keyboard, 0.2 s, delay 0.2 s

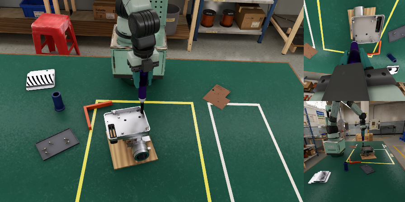R -5 584 696, 0 100 0, -92 0 -38, 34. Camera 869, 3 70 72, 100 -5 0

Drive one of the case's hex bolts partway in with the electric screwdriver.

> r3 x8
